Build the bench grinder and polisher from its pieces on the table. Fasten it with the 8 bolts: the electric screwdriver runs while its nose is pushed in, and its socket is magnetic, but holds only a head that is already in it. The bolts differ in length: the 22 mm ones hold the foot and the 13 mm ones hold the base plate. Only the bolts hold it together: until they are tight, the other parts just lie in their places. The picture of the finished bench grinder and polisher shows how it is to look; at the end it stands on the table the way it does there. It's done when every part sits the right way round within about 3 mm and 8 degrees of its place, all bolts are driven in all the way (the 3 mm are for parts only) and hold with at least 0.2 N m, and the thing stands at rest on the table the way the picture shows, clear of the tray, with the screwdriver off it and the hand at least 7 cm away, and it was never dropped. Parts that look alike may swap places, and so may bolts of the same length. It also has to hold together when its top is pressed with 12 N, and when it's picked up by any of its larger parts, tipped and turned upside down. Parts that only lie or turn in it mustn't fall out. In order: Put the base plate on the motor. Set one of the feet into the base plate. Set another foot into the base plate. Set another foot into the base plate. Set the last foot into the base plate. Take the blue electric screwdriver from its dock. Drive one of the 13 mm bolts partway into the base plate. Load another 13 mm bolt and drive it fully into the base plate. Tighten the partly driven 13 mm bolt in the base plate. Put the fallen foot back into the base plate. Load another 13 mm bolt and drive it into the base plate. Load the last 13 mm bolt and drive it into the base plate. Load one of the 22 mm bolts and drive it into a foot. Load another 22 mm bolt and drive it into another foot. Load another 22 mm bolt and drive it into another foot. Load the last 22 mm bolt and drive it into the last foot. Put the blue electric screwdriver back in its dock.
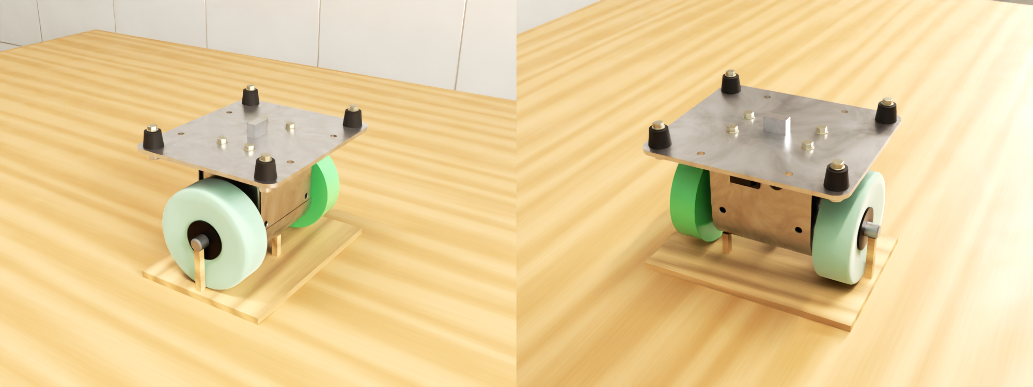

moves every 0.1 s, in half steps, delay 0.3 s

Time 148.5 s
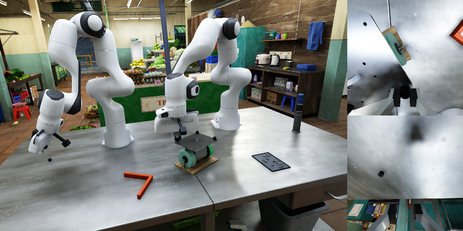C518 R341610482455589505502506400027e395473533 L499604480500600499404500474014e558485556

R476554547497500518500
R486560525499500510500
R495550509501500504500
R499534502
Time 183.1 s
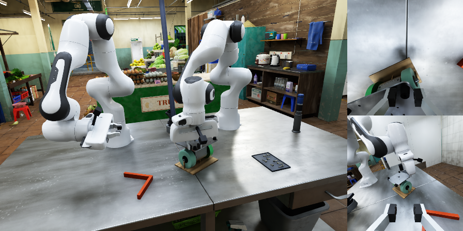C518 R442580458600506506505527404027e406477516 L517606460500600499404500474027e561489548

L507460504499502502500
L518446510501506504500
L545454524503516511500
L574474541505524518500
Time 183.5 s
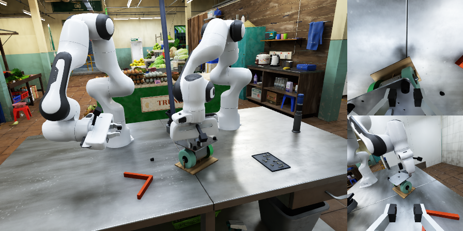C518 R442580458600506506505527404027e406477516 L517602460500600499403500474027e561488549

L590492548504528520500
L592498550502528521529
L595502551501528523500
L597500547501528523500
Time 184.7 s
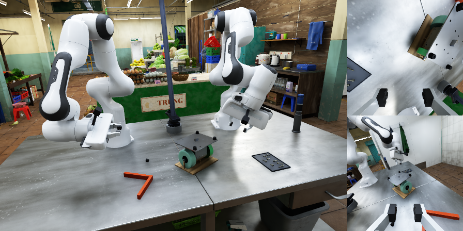C518 R442580458600506506505527404027e406477516 L570595485460591510414459530056e583473572

L604498522491522524500
L603500520491524524500
L604500522488524526500
L602500528488522528500
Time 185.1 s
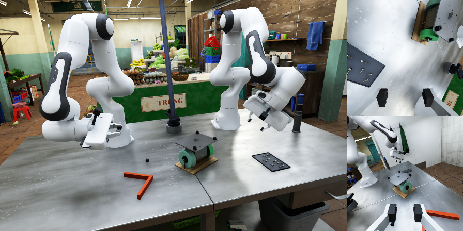C518 R442580458600506506505527404027e406477516 L592595490446583513431447548056e589474570

L601500532488520528500
L599500533486520527500
L599500538486520527500e545532461
L596500543486518527500
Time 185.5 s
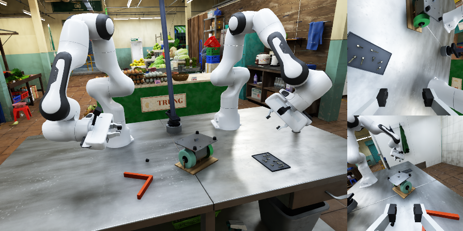C518 R442580458600506506505527404027e406477516 L613594496433572517452440564056e598477564

L592502550483518528500
L590502556483516528500
L587502559483516528500
L586500561481514528500
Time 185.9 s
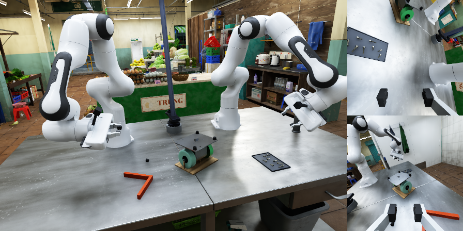C518 R442580458600506506505527404027e406477516 L634594504422560520475441577056e608484556

L585500565481514530500
L583500566481512530500
L580502568481512530500
L580502568481510530500
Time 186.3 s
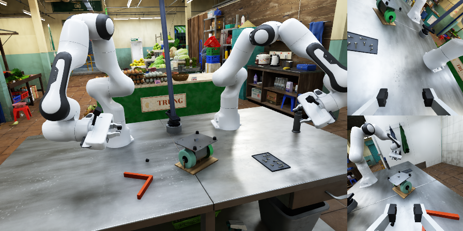C518 R442580458600506506505527404027e406477516 L653594517414545522496450587056e621492553

L580502569481510530500e569568508
L579500571481508530500
L577498571479506529500
L576500573478506531500
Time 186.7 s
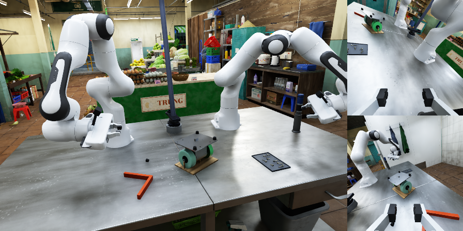C518 R442580458600506506505527404027e406477516 L670594532407529524513466593056e636504553

R500500500 L573500572478506531500
L564502571481504530500
L527500562484502525500
L486502548490500518500e503496511
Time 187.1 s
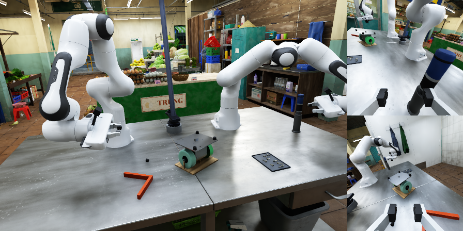C518 R442580458600506506505527404027e406477516 L687594547404513525523486596056e650519559

L467500528
R500500500 L471502512
L485500502500502500500
hold
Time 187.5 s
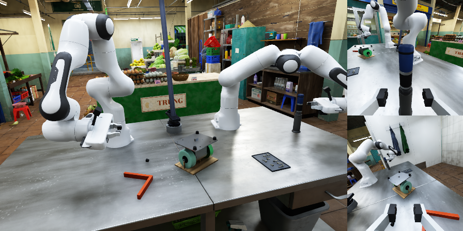C518 R442580458600506506505527404027e406477516 L690594560403501525525500597056e657529565

R500500500
hold
hold
hold
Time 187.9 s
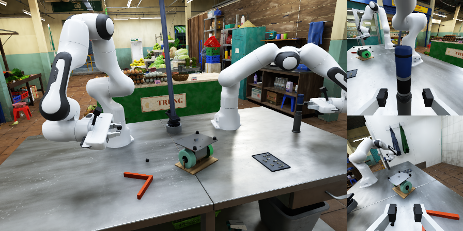C518 R442580458600506506505527404027e406477516 L688594561403500525525500597056e655525565

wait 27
L498500501
L493500502
L487500502
L478498504
L469498505
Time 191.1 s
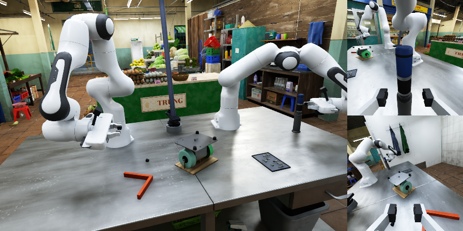C518 R442580458600506506505527404027e406477516 L687594561403501525525500597056e655525565

L464500508
L466500509
L475500505500500500500
L485498502
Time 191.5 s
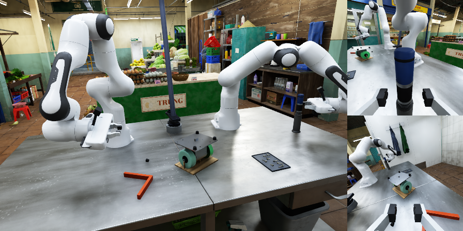C518 R442580458600506506505527404027e406477516 L683594562403500525525500597056e653520564

L491500502
hold
hold
L500500500500500500460
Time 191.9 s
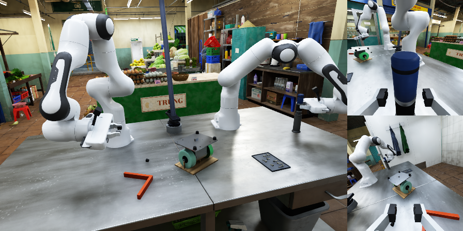C518 R442580458600506506505527404027e406477516 L677594563403500525525500597056e651515565

L500500500500500500460
L500500500500500500460
L500500500500500500460
L500500500500500500467
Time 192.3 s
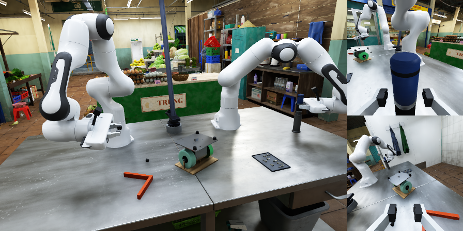C518 R442580458600506506505527404027e406477516 L676594563403500525525500597055e650515565

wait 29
R500500500500500500529
R504496501501500502500 L500492500
R512492501503500505500 L500482500
R526480504505500512500 L500462500
R539470508507500519500 L502442501
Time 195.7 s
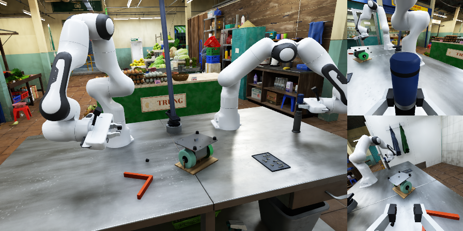C518 R442580458600506506505527404027e406477516 L676594563403500525525500597031e650515565

R553458510509500526500 L501420502e477460506
R567452514512502531500 L499404502
R573444513511502533500 L499394498
R575442514513502535500 L499392498
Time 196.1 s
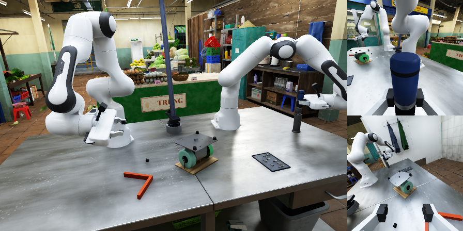C518 R447577459599513507502531405056e407473525 L677586563403500525525500597031e649511566

R573442513513504535500 L493404481
R573442513511506534500 L485418458500504500500
R573442513509506534500 L474446432502508501500
R573442513509506534500 L467474415502508499500e477494466
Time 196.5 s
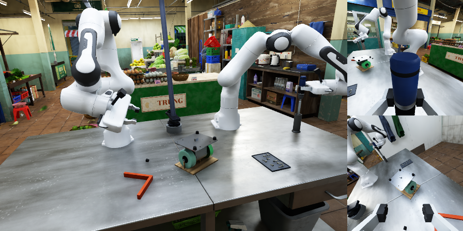C518 R462566461593535508493540409056e407470549 L676565563403501525525500597031e642501568

R573444513509508534500 L461494405502508499500
R573446513509508534500 L458494402503508497500
R573446513509508534500 L454494407503508497500
R574444511509508534500 L450494410501508496500
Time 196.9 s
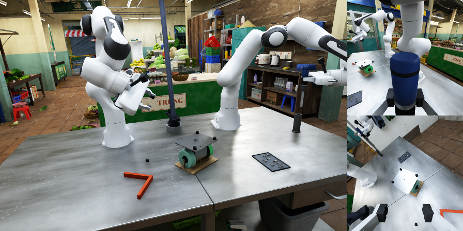C518 R478553464582557508478544413056e407472563 L671553550404501529529499596031e636496565

R574444511507510533500 L442494414501508496500
R571444513507510531500 L437494417501508496500
R571442513507512531500 L429496423501506496500
R572444511505512533500 L423496429501506496500
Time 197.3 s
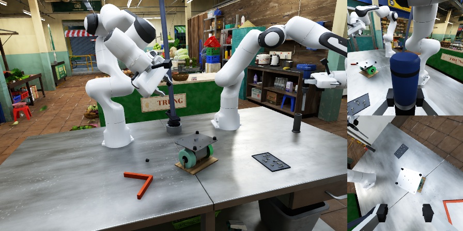C518 R493541467565576508461542418056e410472567 L662552530407503536535496593031e632496558

R571444513505512533500 L418494438501508496500
R569446512505512533500 L415494441501508496500e459484484
R562466510503510526500 L410494446501508496500
R553498511501506519500 L407494449503508497500
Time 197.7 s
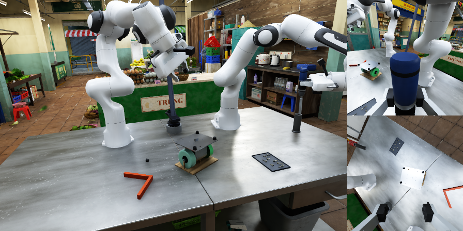C518 R509529469545589507444534424056e416472563 L647551513409505541541493591031e625494554

R535518508501504511500 L405494455501508496500
R518522503 L403494461501508496500
R504514499 L401494467501506496500
R500508500 L400496470502506494500
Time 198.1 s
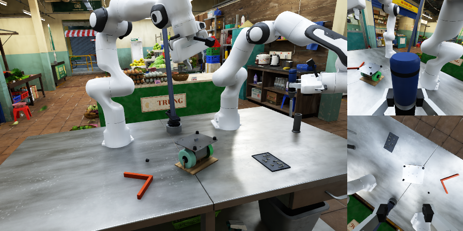C518 R522522472526596506433523430056e422471552 L627550501412506547547491588031e616491551

L399496474502508494500
L396494478501508496500
R500500500 L397494480501508496500
L399494481501506496500
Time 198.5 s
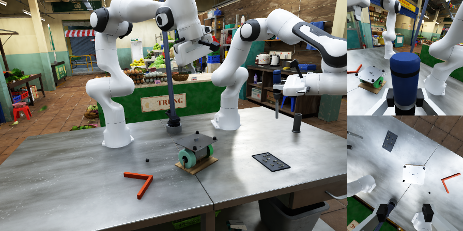C518 R524525472525597507432522430056e423471550 L606549494415508553552488585031e608487551

L398496478501506496500
L399496476501508496500
L399496476501508496500
L400496477501508496500
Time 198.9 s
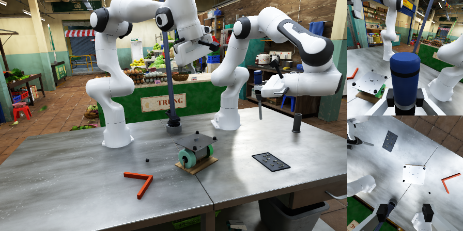C518 R524525472525597507432522430056e423471550 L584548489419509558557485581031e601484552

L400496477501506496500
L399496474501506496500e465506483
L399496474501506496500
L399496476501508496500
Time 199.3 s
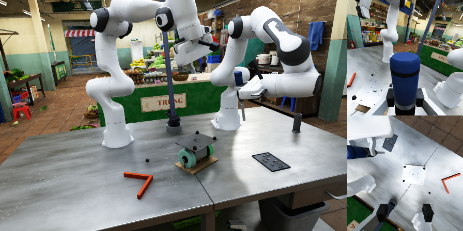C518 R524525472525597507432522430056e423471550 L563547484423511563561482577031e595484550

L411496478501506496500
L422496481501506496500
L444498485
L465500492501502498500
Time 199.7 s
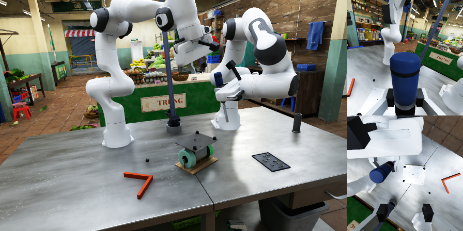C518 R524525472525597506432522430056e423471550 L541546479428512568565480573031e588487545

L485500495
hold
hold
hold
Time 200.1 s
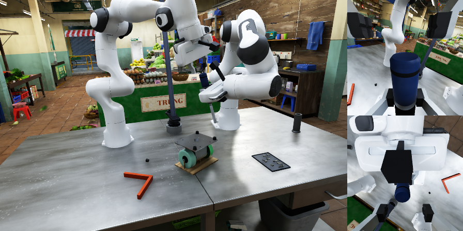C518 R524525472525597506432522430056e423471550 L528545476430513571567477570031e585489542

hold
L500498500
hold
hold
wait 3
